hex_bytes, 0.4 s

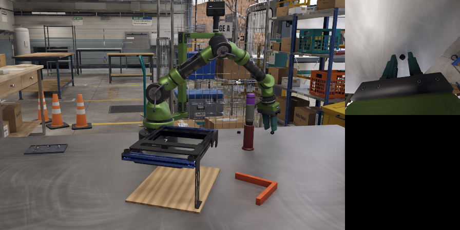R 453 396 1472, 19 97 13, -56 0 83, 30. Camera 431, 0 22 97, 100 0 0

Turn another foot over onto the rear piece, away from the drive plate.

7F783B8038C2813B9DAD8
